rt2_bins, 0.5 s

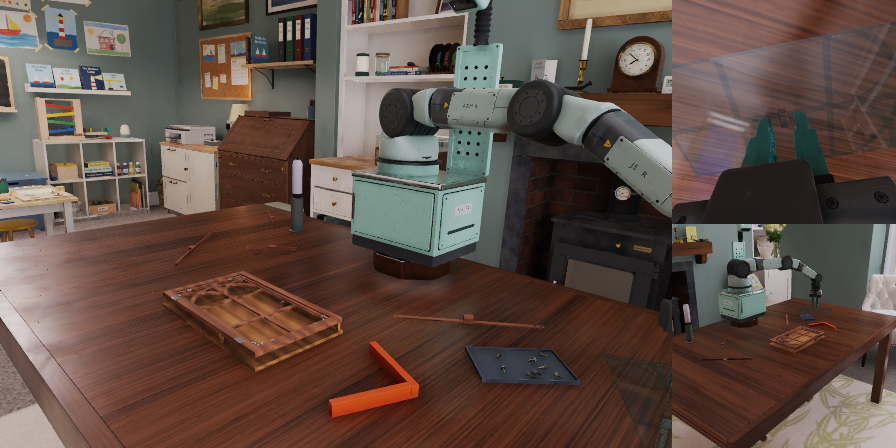R 203 603 40, 0 -1 -100, -89 -45 1, 22. Camera 949 649 395, -70 -67 -25, -70 71 3

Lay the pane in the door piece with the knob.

0 129 128 124 127 128 126 196
